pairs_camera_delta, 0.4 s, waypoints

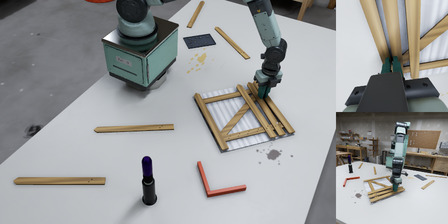R 395 -74 1352, -1 68 73, -97 19 -18, 10. Camera 958, 0 -69 -72

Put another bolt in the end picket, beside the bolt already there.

position x=+0 y=+0 z=+0 rotation rx=-0.3 ry=-0.5 rz=-0.1 grip=-3
